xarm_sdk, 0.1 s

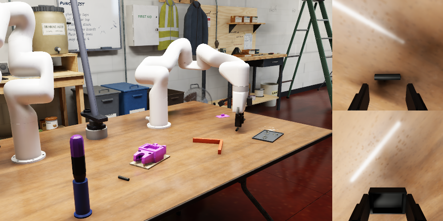R 273 -524 108, -1 -1 -100, -76 -65 1, 51. L 391 574 50, 0 1 -100, -46 89 1, 53. Camera 1303 -649 472, -75 62 -24, 64 77 -2
right.set_servo_cartesian([272.9, -524.0, 107.8, 179.5, -0.1, -49.8])
right.set_gripper_position(486)
left.set_servo_cartesian([391.5, 573.9, 50.4, 179.6, 0.3, -152.4])
left.set_gripper_position(506)

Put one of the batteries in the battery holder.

right.set_servo_cartesian([287.1, -465.9, 110.8, 179.9, 0.2, -32.8])
right.set_gripper_position(393)
left.set_servo_cartesian([391.4, 574.0, 50.6, 179.6, 0.3, -152.4])
